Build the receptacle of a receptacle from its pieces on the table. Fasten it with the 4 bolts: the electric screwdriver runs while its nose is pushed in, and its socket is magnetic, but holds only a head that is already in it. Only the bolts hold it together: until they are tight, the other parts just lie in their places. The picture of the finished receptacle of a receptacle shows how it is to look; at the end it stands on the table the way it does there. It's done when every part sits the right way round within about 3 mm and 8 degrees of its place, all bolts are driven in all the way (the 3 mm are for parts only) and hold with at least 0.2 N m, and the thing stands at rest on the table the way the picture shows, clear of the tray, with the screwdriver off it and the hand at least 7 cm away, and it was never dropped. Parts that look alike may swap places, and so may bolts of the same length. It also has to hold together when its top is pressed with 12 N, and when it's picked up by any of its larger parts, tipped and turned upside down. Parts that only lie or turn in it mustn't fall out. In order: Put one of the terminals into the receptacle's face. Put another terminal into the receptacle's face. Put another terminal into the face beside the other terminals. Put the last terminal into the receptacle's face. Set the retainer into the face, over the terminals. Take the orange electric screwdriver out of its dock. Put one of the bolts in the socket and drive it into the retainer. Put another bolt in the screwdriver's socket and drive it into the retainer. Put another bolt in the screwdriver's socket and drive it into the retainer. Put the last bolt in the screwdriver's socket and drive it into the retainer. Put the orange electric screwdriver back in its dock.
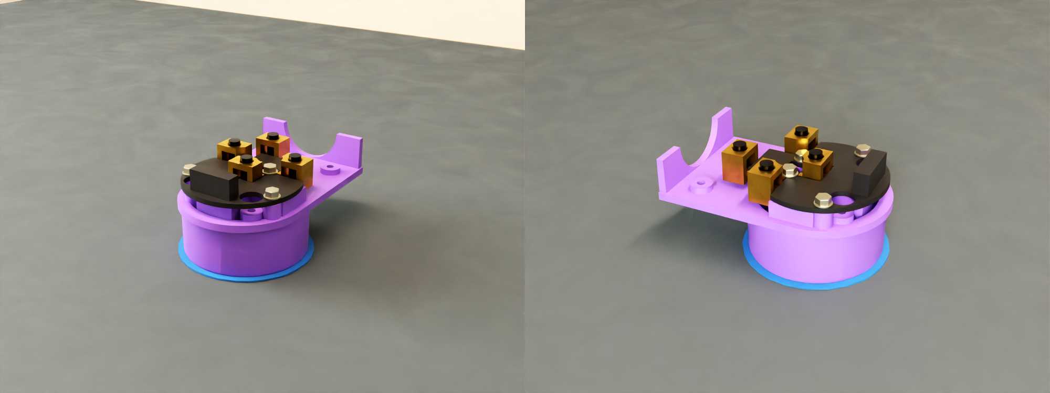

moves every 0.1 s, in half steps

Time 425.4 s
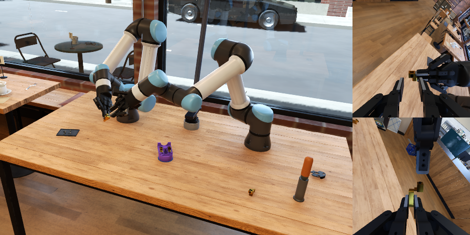C525 R430661589521552417436443449009 L440650578427565521483453587031

hold
L500500500
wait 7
L496502501
L490510504
L484516507
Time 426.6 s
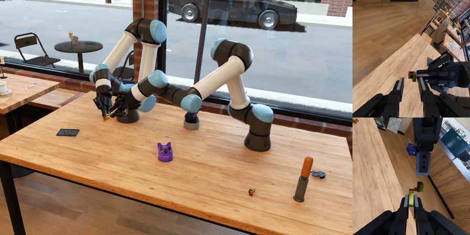C525 R430661589521552417436443448009 L439651579427565521483453587031

L482516507499500501500
L483514505
L486510503
L490508501
L493508501
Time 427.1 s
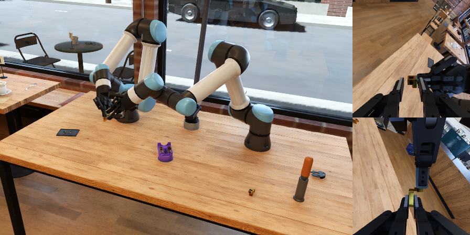C525 R430661589521552417436443448009 L435654580426565520483453587031

L494506503
hold
L497500503
L499500501500500500478
hold
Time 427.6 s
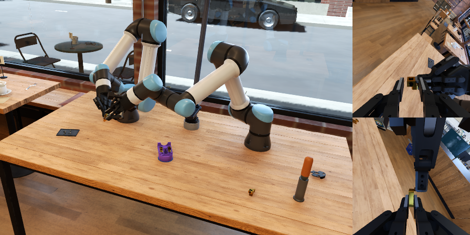C525 R430661589521552417436443448009 L434655580426565520483453587028

hold
hold
hold
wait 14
R500500500500500500515
hold
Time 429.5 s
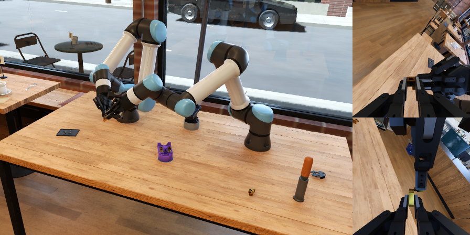C525 R430661589521552417436443449025 L434655580426565520483453587016

hold
hold
hold
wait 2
R497492511
R494486525
